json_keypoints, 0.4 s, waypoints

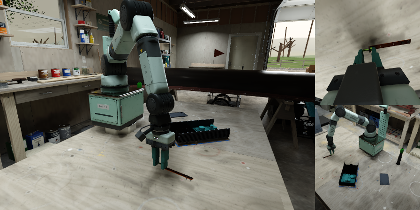R 397 -295 51, 3 -3 -100, 98 -19 4, 26. Camera 613 -800 418, -40 88 -26, 91 42 1
{"arm": {"points": [393.0, -291.1, 170.8, 373.9, -290.3, 50.1, 419.1, -299.2, 51.7]}}

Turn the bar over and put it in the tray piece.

{"arm": {"points": [412.7, -241.9, 174.1, 381.0, -277.6, 63.6, 399.7, -284.7, 62.3]}}
